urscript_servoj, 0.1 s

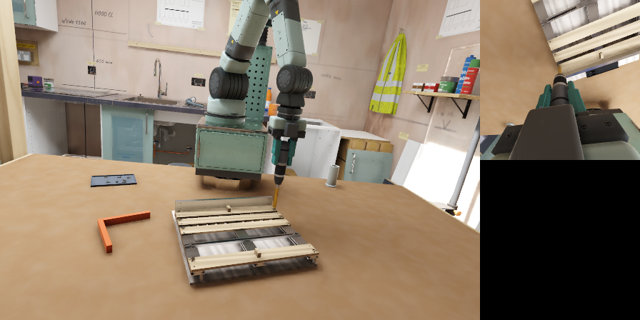R joints -27 24 3 133 -3 23 26, 300 139 952, 0 0 -100, 12 -99 0, 31. Camera 1062 -43 1160, -96 8 -27, 5 99 11
servoj([-0.4674, 0.4180, 0.0541, 2.3209, -0.0580, 0.4023, 0.4482])
rq_move(171)

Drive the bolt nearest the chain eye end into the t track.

servoj([-0.4719, 0.4173, 0.0520, 2.3224, -0.0595, 0.3963, 0.4526])
rq_move(255)
